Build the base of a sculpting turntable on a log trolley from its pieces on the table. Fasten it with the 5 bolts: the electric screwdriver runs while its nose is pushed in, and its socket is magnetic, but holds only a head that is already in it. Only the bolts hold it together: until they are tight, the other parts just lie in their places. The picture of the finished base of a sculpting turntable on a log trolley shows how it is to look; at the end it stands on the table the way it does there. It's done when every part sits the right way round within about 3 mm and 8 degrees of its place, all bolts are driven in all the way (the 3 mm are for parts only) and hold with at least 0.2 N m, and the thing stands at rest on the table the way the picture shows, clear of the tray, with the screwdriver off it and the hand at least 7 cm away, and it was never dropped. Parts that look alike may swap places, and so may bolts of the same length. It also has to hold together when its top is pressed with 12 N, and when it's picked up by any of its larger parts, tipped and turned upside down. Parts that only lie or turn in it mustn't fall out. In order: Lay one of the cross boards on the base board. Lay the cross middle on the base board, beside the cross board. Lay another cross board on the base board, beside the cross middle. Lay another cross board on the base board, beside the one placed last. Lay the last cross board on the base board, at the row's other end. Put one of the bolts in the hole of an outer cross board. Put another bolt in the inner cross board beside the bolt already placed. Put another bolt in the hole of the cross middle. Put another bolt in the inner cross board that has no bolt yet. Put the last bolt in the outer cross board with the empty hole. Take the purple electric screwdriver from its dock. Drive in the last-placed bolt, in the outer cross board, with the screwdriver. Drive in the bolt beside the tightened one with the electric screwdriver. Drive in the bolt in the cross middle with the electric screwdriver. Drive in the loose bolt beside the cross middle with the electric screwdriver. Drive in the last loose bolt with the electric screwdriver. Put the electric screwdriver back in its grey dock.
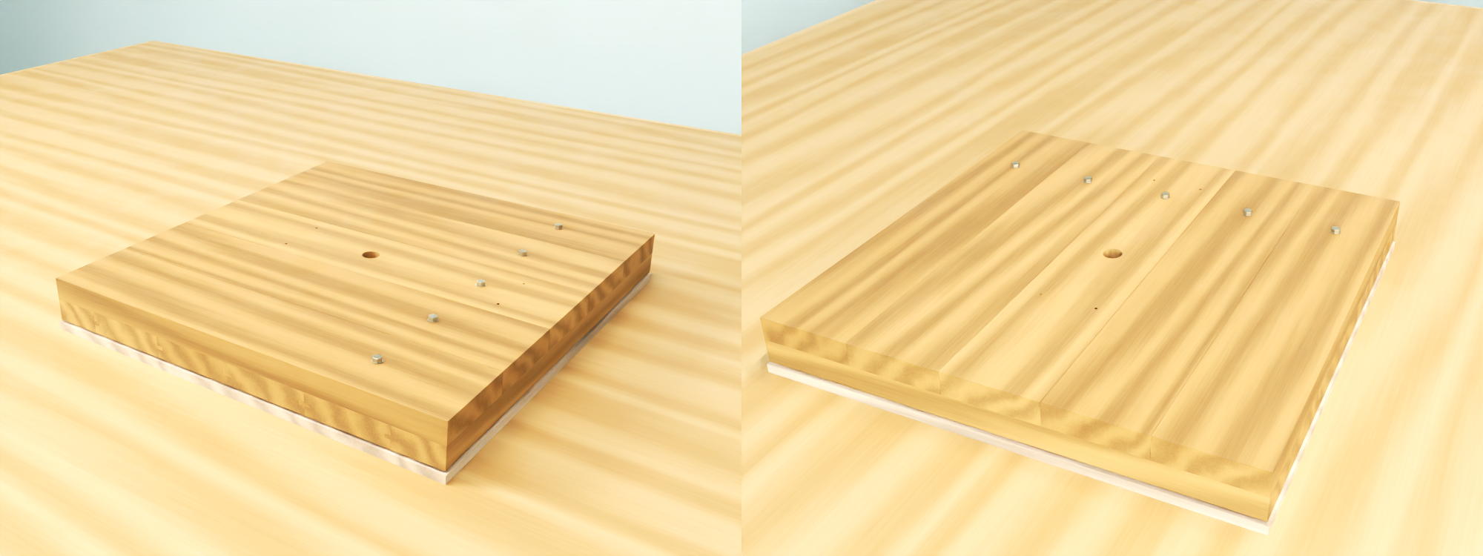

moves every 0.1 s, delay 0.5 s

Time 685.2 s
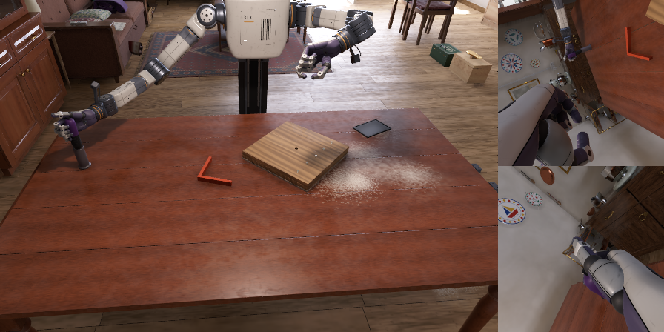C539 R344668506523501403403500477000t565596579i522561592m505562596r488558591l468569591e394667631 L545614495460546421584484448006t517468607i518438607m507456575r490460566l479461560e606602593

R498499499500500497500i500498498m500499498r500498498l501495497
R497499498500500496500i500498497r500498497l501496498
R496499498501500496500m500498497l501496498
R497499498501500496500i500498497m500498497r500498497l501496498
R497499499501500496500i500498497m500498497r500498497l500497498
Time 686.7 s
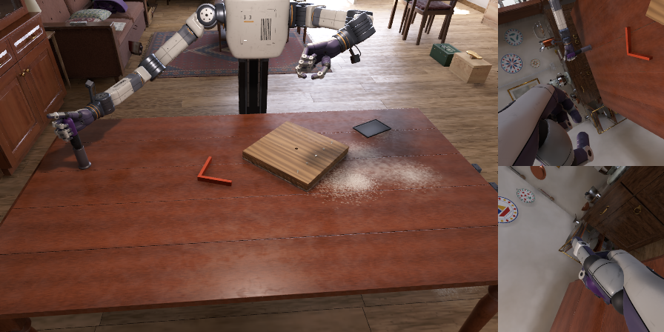C539 R342668505523501403403507477000t565596579i523555585m505552586r488551585l469560585e390662631 L544614494460546421584484448006t517468607i518438607m507456575r490460566l479461560e606602593

R501499500m500499497r500499497
R501498500
R501495500r500499497
R501490500m500499497
R501484500r500499497
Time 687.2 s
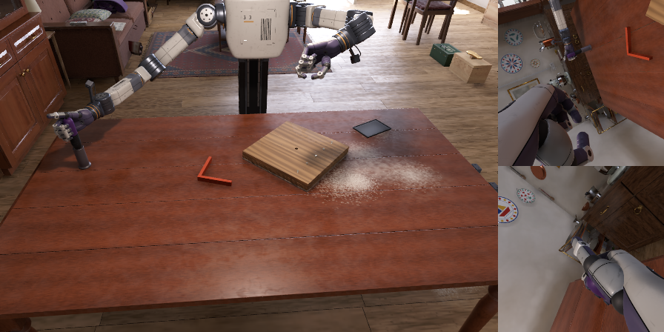C539 R342668505523501403403507477000t566596579i522554585m505552585r488550585l469559585e390662631 L544614494460546421584484448006t517468607i518438607m507456575r490460566l479461560e606602593

R500477500i500498497
R499471500500500500500m500499497r500499497l501499499
R499465501499500501500r500499497e479468507
R499462501
R500462501499500502500m500499496r500499497l500499499e481463506
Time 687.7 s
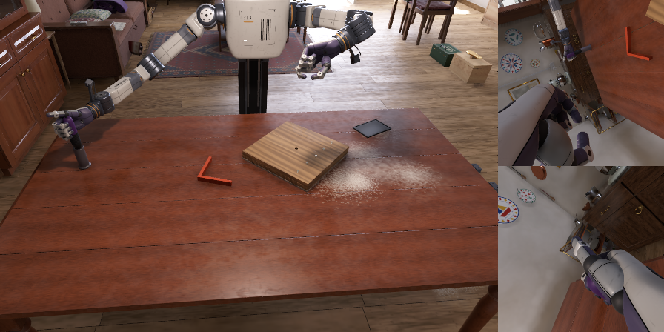C539 R342666505524500403403508476000t566596579i522553585m505551585r488550584l469559584e389661632 L544614494460547421584484448006t517468607i518438607m507456575r490460566l479461560e606602593

R500466501
R500476501r500499497l500499499
R499484500m500499496r500499497l500499499
hold
R500497500r500499497l500499499
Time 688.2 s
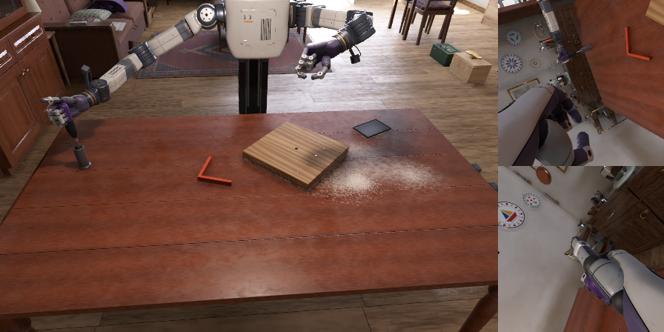C539 R342651505523499403403507477000t566596579i522553584m505551584r488549584l470559584e381648635 L544614494460546421584484448006t517468607i518438607m507456575r490460566l479461560e606602593

hold
Rm500499496r500499497l500499499
hold
Rr500499497
Ri500498497l500499499
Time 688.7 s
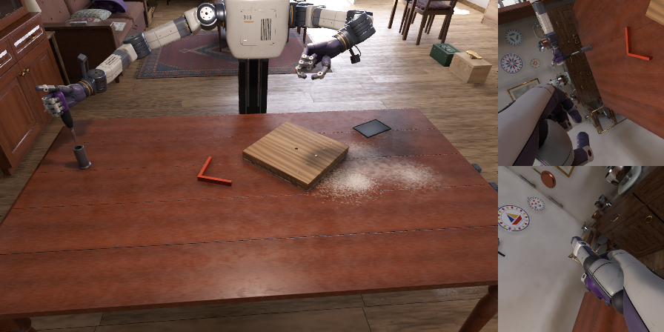C539 R342642505523498403403506477000t566596579i522552584m505550584r488548583l470558583e377638636 L544614494460546421584484448006t517468607i518438607m507456575r490460566l479461560e606602593

Rr500499497
Rm500499496
Rr500499497
Ri500499496
Rm500499496r500499497
hold
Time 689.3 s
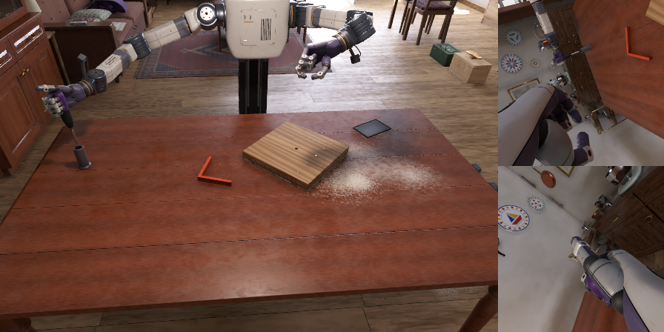C539 R342642505523498403403506477000t566596579i522552584m505549584r488547583l470557583e377638636 L544614494460546421584484448006t517468607i518438607m507456575r490460566l479461560e606602593

Rr500499497
Rm500499496
hold
Rr500499497
hold
Rl500499499
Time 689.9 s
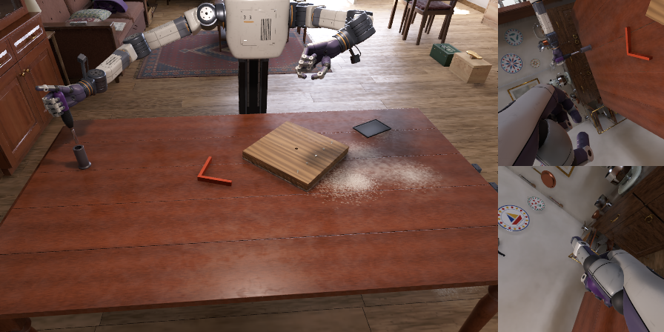C539 R342642505523498403403506477000t566595579i522551584m505549583r488547583l470557583e377639636 L544614494460546421584484448006t517468607i518438607m507456575r490460566l479461560e606602593

Ri500499497
Rr500499497
hold
Rm500499496
hold
hold
Rl501499499
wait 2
Rl500499499
hold
Rr500499497
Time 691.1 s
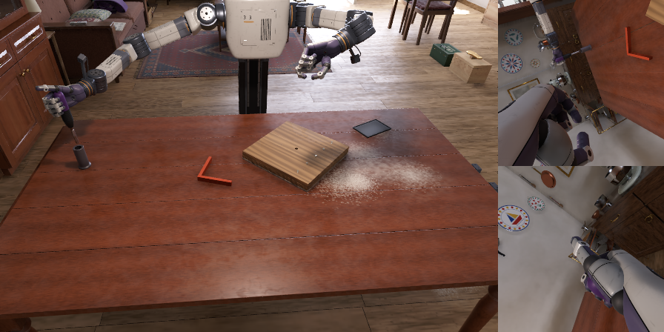C539 R342642505523498403403506477000t566595579i522551584m505548583r488546582l470556582e377639636 L544614494460546421584484448006t517468607i518438607m507456575r490460566l479461560e606602593

Rl500499499
hold
hold
hold
Rl500499499
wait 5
L501500501
R503496499 L504503503502499501500
R506492496500499500500 L509507505504497502500
R515487487500497500500e501490490 L517513509508493503500
R525486478500494501500e503487483 L525518512511491504500
R536486473500492501500e504485479 L530523514514489505500
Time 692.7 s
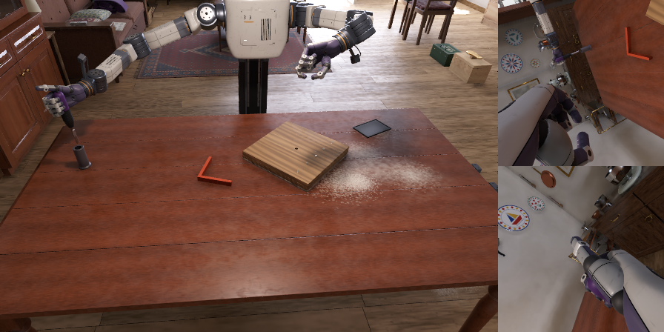C539 R342642505523498403403506477000t566595579i522551584m505548583r488546582l470555582e377639636 L544614494460546421584484448006t517468607i518438607m507456575r490460566l479461560e606602593

R544488472501491500500e504485479 L532526514515489505500
R549489474501490500500e505485480 L531525515515488505500
R550491477501490500500e506487482 L530524515514488505500
R551493480500490501500e506490483 L529523515514488506500
R553496482500490501500 L529524515515489506500
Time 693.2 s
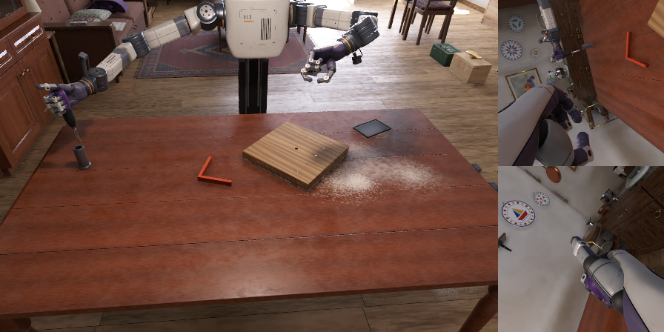C539 R348637499529498404404505471000t566595579i522551584m505548583r488546582l470555582e377636632 L552620498465554423589494455006t517468607i518438607m507456575r490460566l479461560e612603596

R553497483500490500500e507495484 L530524515515489506500
R553496484501489500500 L530523514515489505500
R554496488501489501500m500499496 L529524515515488505500
R556497490500489501500e509497486 L529524515515488505500
R557498491500490500500e509495485 L529524515515488505500
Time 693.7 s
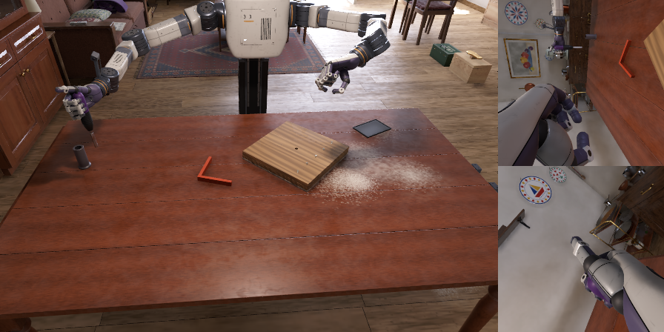C539 R373633487544497410410505456000t566595579i522551584m505548583r488546582l470555582e380631623 L567633505474569433596511475006t517468607i518438607m507456575r490460566l479461560e624607605

R557498491500490500500r500499497 L530524514514489505500
R556498493500490501500 L530524514514489505500
R556498494500490501500 L530523515515488505500
R556499496500490501500i500499497 L529523515515488505500
R557500496500490500500 L530524514515488505500
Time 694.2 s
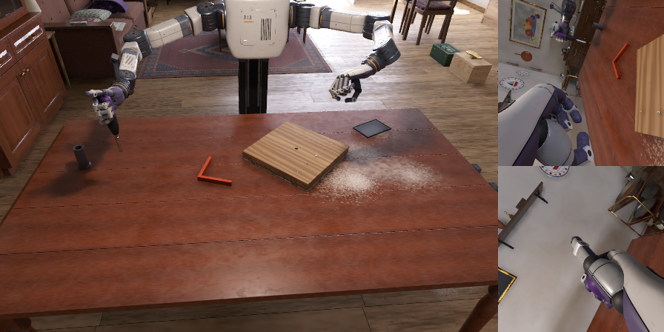C539 R400632480559497419420505441000t566595579i522551584m505548583r488546582l470555582e384629615 L581645513479583448597523498006t517468607i518438607m507456575r490460566l479461560e632610613

R558502496501489501500 L530525513514489505500
R559503496501489501500 L531525513514489505500
R557503498500490501500 L530524514514489505500
R558504500500490500500i500499496 L529522514514489505500
R557504501500490500500 L522516511511491504500
